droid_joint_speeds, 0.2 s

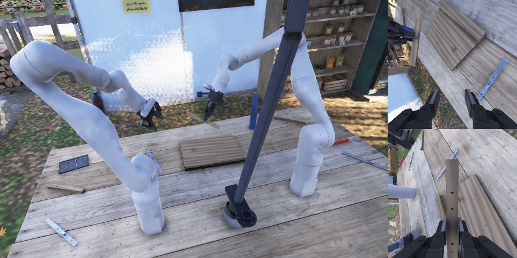R joints -5 47 -39 81 -11 64 37, 476 -18 949, -33 52 -79, 74 -38 -56, 18. L joints -66 30 -78 120 6 32 131, 449 236 992, 28 -46 -84, -56 64 -53, 47. Camera -545 268 1596, 81 -17 -56, -24 -97 -5

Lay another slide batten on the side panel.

[0.16, -0.08, -0.13, 0.10, 0.48, -0.22, 0.70, 1.00, -0.48, 0.01, 0.03, -0.03, 0.13, 0.39, 0.13, 0.51]
